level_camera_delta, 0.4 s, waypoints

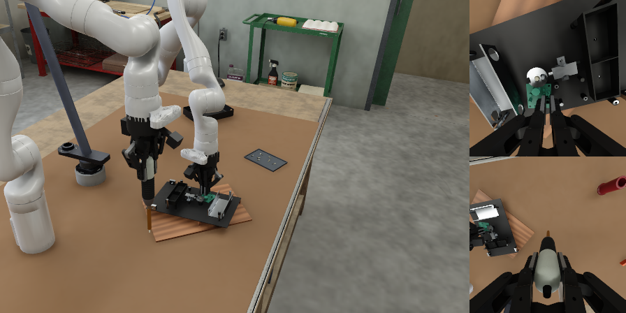R -178 518 799, 0 100 0, -45 0 -89, 31. L -54 768 1081, 0 100 0, -84 0 54, 5. Camera 829, 3 51 86, 100 -6 0

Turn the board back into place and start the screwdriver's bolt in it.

R500499500500500500490 L502468502500494500495
